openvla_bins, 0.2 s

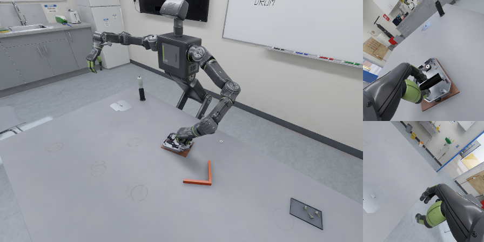R -604 -368 1190, -2 78 62, -45 55 -70, 37, tips 15 21 124, 24 73 125, 6 73 125, -10 40 66, -21 39 59. L 10 121 917, -13 75 64, 90 37 -25, 14, tips 16 -31 124, 25 -60 126, 7 -61 125, -10 -43 56, -22 -42 51. Base. Camera 714, 2 -78 -63

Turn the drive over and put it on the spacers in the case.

128 128 128 128 128 128 97 128 128 128 128 128 128 128 128 128 128 128 128 128 128 128 128 130 130 130 127 132 2 128 128 128 128 128 128 128 128 128 128 128 128 128 128 128 128 128 128
